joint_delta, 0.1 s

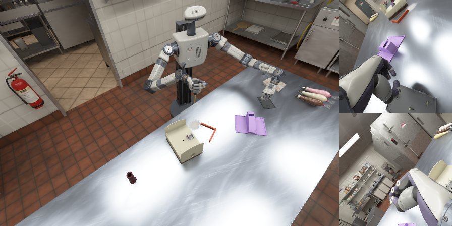R joints 40 43 -30 123 11 -48 134, 619 -150 381, 61 79 2, 79 -61 4, 0, tips 15 30 122, 20 38 120, 5 36 119, -10 39 74, -22 37 72. L joints 51 43 -24 54 84 -83 -72, 638 405 69, 7 -4 -100, -46 89 -7, 4, tips 18 -33 107, 18 -60 108, 7 -44 74, -10 -40 66, -21 -39 60. Torso joints 629. Base. Camera 1346 -597 1075, -64 17 -75, 32 94 -7

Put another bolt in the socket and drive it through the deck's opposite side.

R503502498501504497498500t504517495i494487491m499497498r500501492l500502488 L539501489400488470428499t500499500i501501500m500500500r500500500l500500500 B500500500
